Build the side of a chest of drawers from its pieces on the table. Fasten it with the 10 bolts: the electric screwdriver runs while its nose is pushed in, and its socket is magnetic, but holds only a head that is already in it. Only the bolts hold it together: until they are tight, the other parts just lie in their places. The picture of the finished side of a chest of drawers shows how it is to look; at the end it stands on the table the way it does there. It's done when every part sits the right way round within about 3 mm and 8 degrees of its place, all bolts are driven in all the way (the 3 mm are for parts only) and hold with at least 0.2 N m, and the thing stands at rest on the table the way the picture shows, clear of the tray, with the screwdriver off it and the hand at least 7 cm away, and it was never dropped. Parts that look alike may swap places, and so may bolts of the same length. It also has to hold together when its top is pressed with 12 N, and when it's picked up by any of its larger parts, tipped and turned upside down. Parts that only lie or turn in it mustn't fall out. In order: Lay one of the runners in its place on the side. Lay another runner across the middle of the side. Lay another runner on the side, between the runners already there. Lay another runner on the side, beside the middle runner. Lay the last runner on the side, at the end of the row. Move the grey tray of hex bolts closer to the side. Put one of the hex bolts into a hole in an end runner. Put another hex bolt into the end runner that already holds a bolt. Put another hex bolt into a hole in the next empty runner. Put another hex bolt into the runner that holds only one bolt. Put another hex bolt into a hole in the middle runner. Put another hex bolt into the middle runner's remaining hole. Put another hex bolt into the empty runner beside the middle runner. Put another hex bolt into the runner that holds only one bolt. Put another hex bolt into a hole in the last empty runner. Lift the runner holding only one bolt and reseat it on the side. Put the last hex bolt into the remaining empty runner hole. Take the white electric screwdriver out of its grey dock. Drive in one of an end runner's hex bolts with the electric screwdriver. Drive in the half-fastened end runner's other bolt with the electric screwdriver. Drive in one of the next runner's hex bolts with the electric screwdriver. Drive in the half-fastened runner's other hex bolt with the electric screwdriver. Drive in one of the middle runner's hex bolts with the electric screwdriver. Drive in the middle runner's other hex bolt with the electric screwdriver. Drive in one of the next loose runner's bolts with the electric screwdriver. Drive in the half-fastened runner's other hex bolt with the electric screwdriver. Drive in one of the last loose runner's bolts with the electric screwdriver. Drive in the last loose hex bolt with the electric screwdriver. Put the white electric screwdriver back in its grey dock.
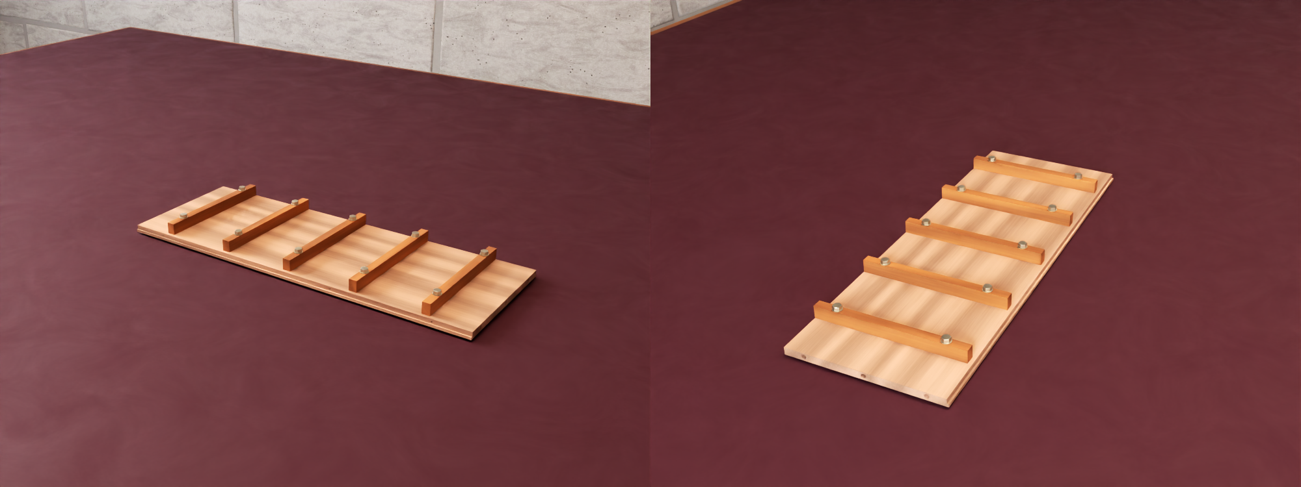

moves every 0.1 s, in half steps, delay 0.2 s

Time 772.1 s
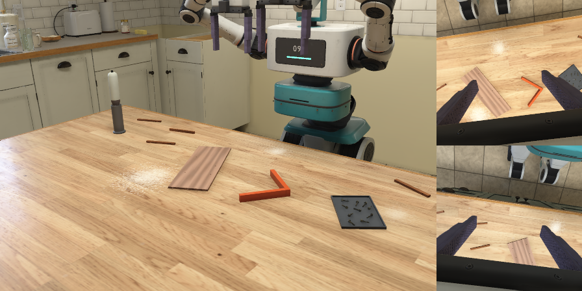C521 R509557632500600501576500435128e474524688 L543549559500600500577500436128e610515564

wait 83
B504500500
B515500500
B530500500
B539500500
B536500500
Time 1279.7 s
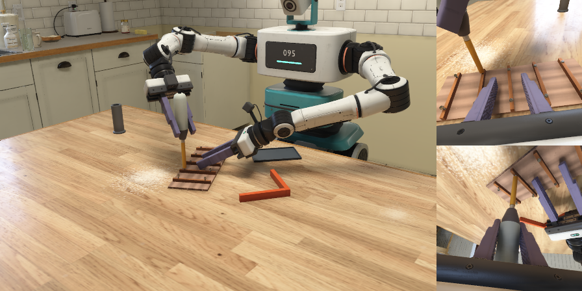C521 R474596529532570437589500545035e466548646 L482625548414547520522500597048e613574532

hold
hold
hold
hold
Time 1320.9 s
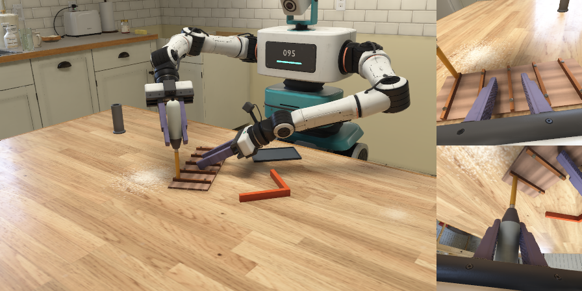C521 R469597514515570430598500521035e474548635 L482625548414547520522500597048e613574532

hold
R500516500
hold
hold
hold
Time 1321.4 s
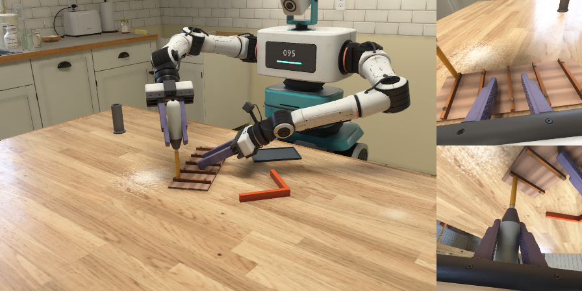C521 R469597514514570430598501521035e474548635 L482625548414547520522500597048e613574532

hold
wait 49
R500512498
R500508498
R500502498
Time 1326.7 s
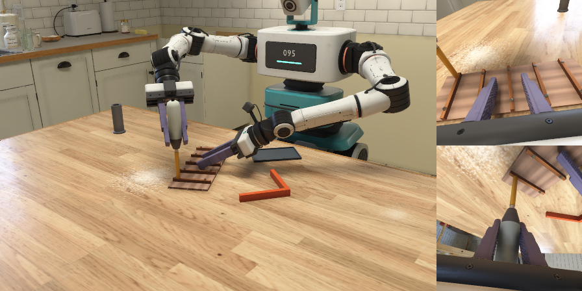C521 R469597514514570430598501521035e474548635 L482625548414547520522500597048e613574532

R500498498
R500494498
R500486500
R500480500
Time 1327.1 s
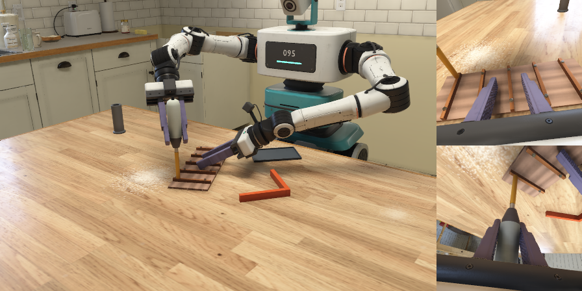C521 R469597514514570430598500521035e475547635 L482625548414547520523500597048e613574532

R500480500
R496486500
R494484506
R488478518500502500500
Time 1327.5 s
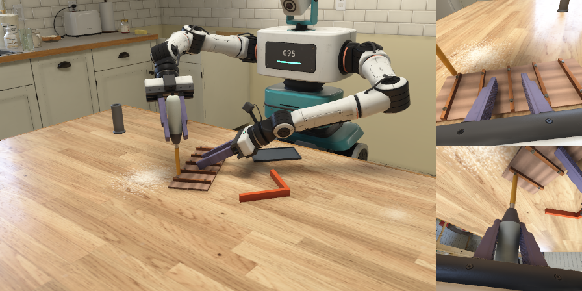C521 R470594514515570431598500521035e475546635 L482625548414547520522500597048e613574532

R479472531 L506524500
R471470545500504500500 L506516500
R462474561502506500500 L504506500
R456476575502506500500e466466573 L506490500
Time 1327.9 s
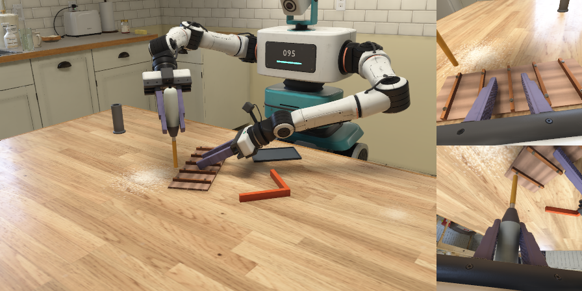C521 R467589518514570430598500520035e472542639 L482625547414547520523500597048e613574532

R452478583502506498500 L510468498
R452480587502506498500 L518448496
R450480589502508500500 L530442493e532460495
R450480589502508500500e480484583 L540436489
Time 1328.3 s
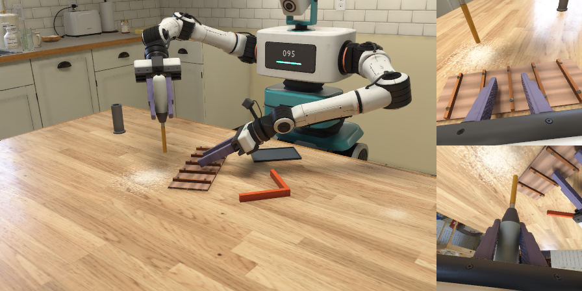C521 R458583533510571430599500515035e465535655 L483622547415549520523500597048e614570532

R450478589502506500500 L550434487
R450478587500506500500 L550436487
R450482587500508500500 L546448491
R450480587502508500500 L534456493
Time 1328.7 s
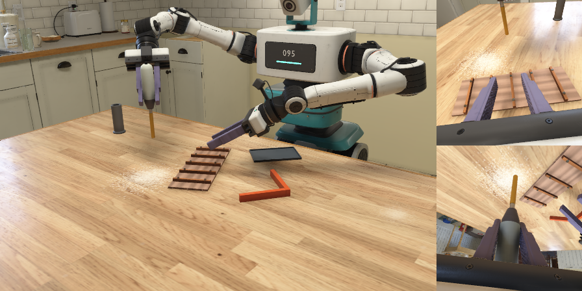C521 R446579553506571430600500509035e460532674 L492607545415550519523500597048e624562531

R450478589502508500500 L524472495
R452480589500508500500 L512484496
R452480589500506500500 L504494500
R452480589502506500500
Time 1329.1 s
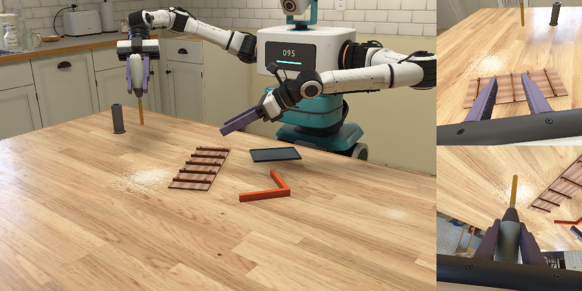C521 R435575572502571430600500503035e458533691 L500598543416550519523500597048e633559532

R450480587502508500500
R450478587500508500500
R450476589500508500500e511514550
R448476589500508500500
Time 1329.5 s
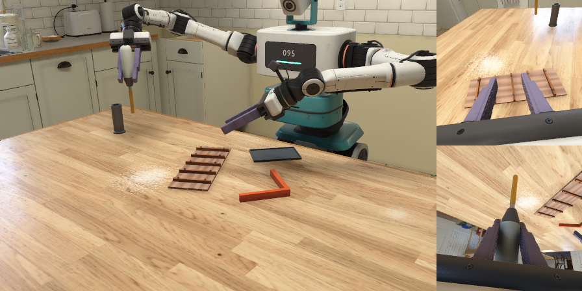C521 R424571592498571430600500497035e459538706 L501597543416550520523500597048e633559532

R450478589500508500500
R450480585500508500500
R454484579500508500500
R460492571500506500500
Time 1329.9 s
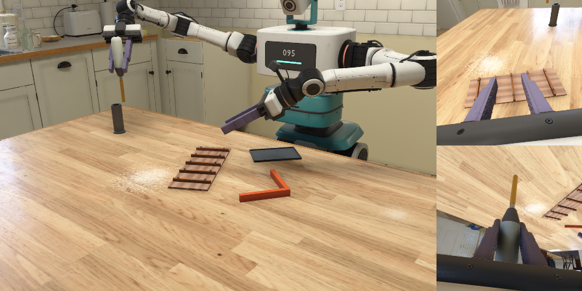C521 R412566612494571429600500491035e461542716 L501597543416550520523500597048e633559532

R466506557500504502500
R475524541500504502500
R485540524
R494550512
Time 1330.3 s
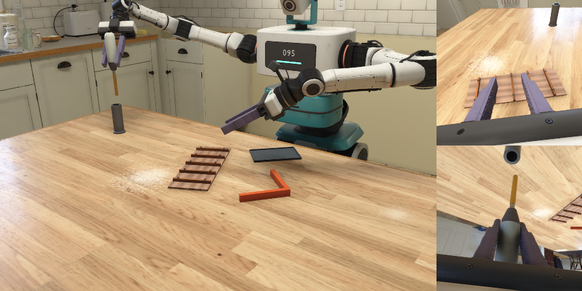C521 R403565627490570429599500487035e462546722 L501597543416550520523500597048e633559532

R498558504
R500562502
R500564500
R500562500
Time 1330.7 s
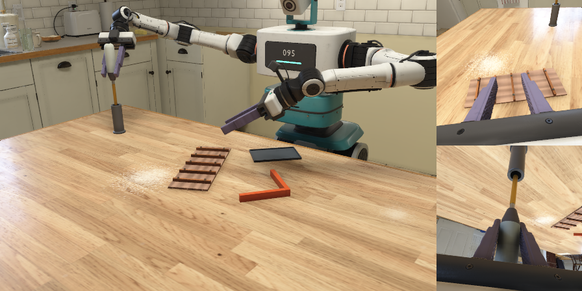C521 R401576631489570430599500485035e463552725 L501597543416550520523500597048e633559532

R500558500
R500552502
R502544502
R502536502
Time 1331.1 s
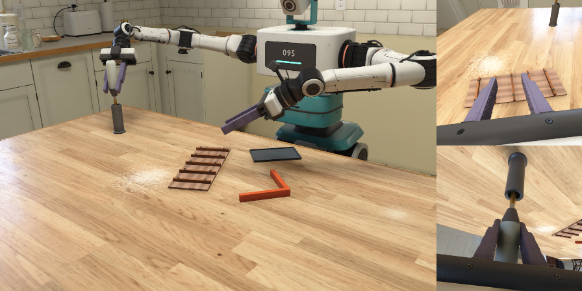C521 R401590631490570430599500485035e464556728 L501597543416550520523500597048e633559532

R500524502
R500514500
R500506500
R500504500
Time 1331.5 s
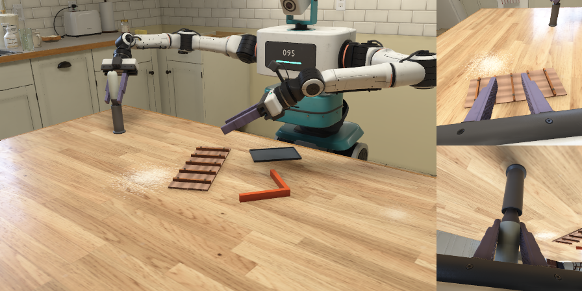C521 R401599631490570429599500485035e464558729 L501597543416550520523500597048e633559532

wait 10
R500504498500500500527
hold
hold
hold
hold
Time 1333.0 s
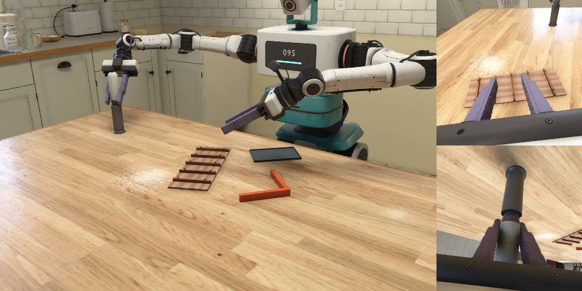C521 R401599631489570430599500485035e464559729 L501597543416550520523500597048e633559532

hold
R500498502
R500496508
R502494516
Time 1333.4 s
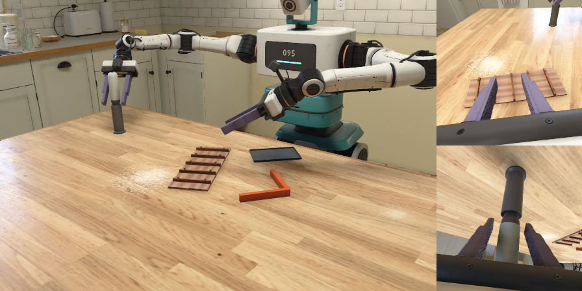C521 R401600631489570430599500485062e464559729 L501597543416550520523500597048e633559532

R503494524
R505492534
R507490544
R509488550
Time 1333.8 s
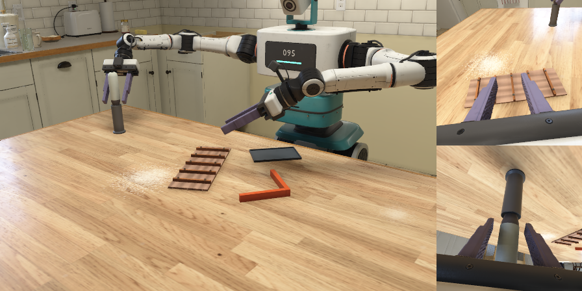C521 R401599634489570430599500485062e465560731 L501597543416550520523500597048e633559532

R509488550
R507488546
R505492538
R505494526
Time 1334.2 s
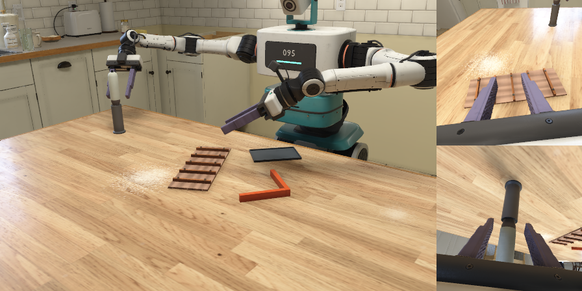C521 R403596645489570429599500485062e470565737 L501597543416550520523500597048e633559532

R504496516
R502498510
hold
hold
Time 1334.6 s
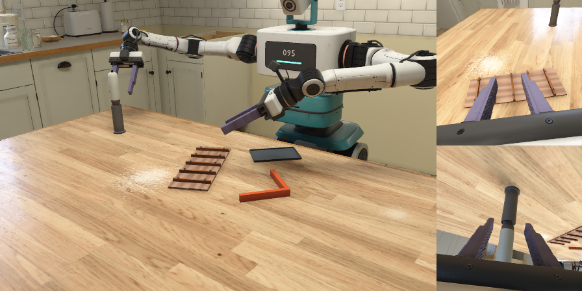C521 R404595651489570429599500485062e472568739 L501597543416550520523500597048e633559532

hold
hold
hold
hold
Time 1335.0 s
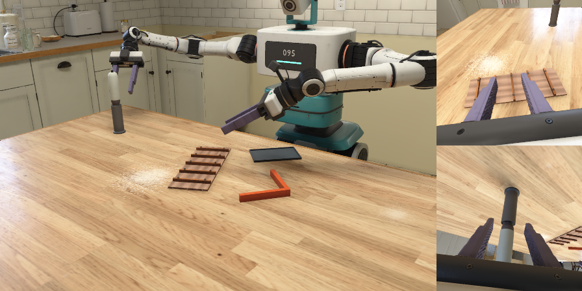C521 R404595652489570430599500485062e472568739 L501597543416550520523500597048e633559532

hold
hold
hold
hold
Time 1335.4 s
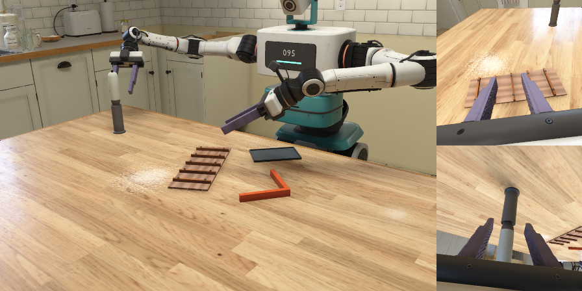C521 R404595652489570430599500485062e472568739 L501597543416550520523500597048e633559532

done
